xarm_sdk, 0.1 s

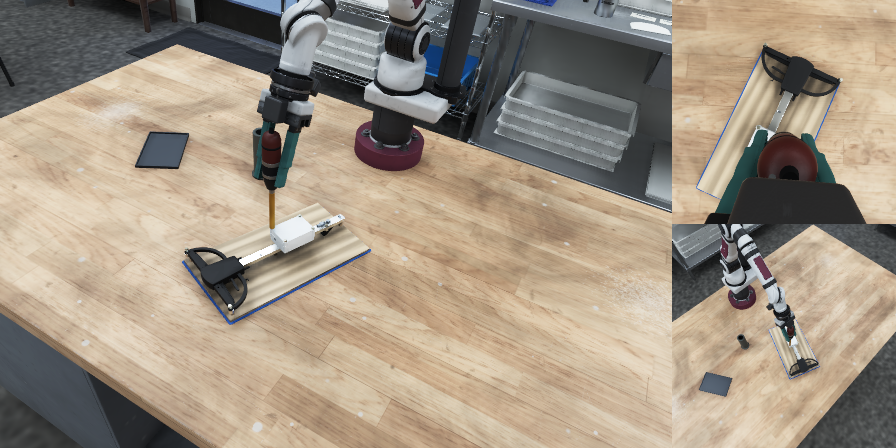R 459 -33 940, 36 -1 -93, -4 -100 0, 32. Camera 1030 378 1448, -68 -33 -66, -50 86 8
arm.set_servo_cartesian([458.7, -32.9, 940.4, -180.0, -20.8, -2.1])
arm.set_gripper_position(344)

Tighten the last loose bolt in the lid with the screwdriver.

arm.set_servo_cartesian([458.8, -32.9, 937.0, -180.1, -20.8, -2.1])
arm.set_gripper_position(238)
